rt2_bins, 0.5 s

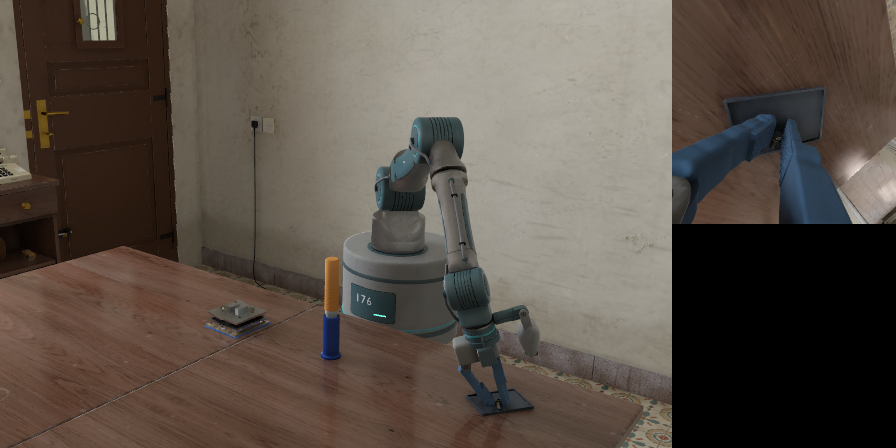R 469 505 774, -16 29 -94, -47 82 33, 12. Base. Camera 1752 979 1505, -79 -55 -27, -57 82 1

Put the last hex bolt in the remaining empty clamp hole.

0 130 127 145 128 128 128 231 128 128 128
